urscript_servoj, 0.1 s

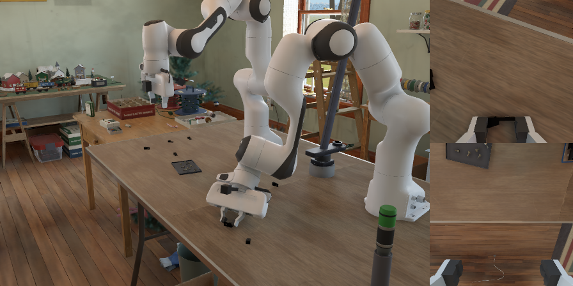R joints 6 -2 5 122 0 60 11, 585 -258 325, 0 0 -100, 0 100 0, 80. L joints 24 33 4 128 -107 37 -28, 554 161 19, 63 31 -71, 44 -90 0, 27. Camera 1202 1146 635, -50 -82 -30, -85 52 -2
servoj([0.1048, -0.0317, 0.0858, 2.1264, 0.0031, 1.0469, 0.1885]) # right
rq_move(0) # right
servoj([0.4106, 0.5678, 0.0614, 2.2388, -1.8661, 0.6517, -0.4800]) # left
rq_move(170) # left

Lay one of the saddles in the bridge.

servoj([0.3600, 0.5471, 0.0689, 2.2305, -1.7666, 0.5327, -0.6024]) # left
rq_move(201) # left
